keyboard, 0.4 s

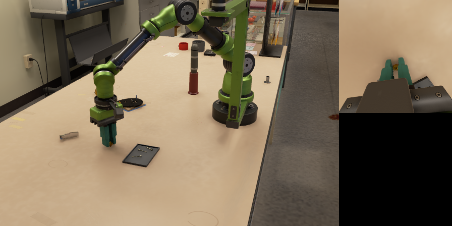R -193 554 1013, 0 100 0, 72 0 70, 15. Camera 576, 0 41 91, 100 0 0

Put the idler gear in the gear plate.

> r23 x5
